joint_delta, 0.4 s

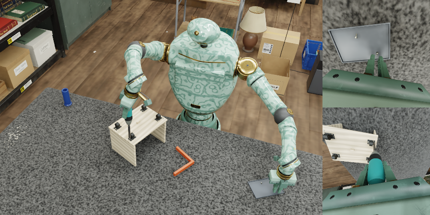R joints 136 11 -124 45 -106 127 -110, 636 -218 1104, 0 -24 -97, 100 0 0, 37. L joints 67 50 -42 58 98 -112 47, 573 510 785, 0 0 -100, -23 97 0, 11. Torso joints 228. Base. Camera 1602 268 2087, -71 -24 -66, -33 94 2

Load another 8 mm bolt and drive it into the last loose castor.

R500504502508500496507463 L493507501513504500506500 B500500500
